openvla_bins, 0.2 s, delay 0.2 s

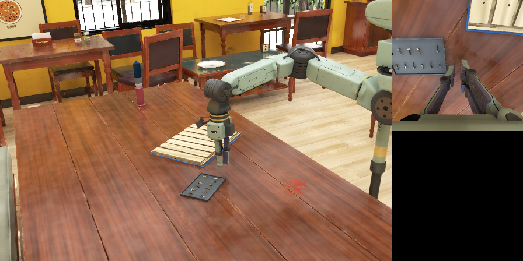R 85 100 1386, 7 92 38, 47 -36 81, 11. Base. Camera 690, -5 -92 -39

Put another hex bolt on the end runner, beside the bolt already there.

120 142 101 128 127 125 24 128 128 128
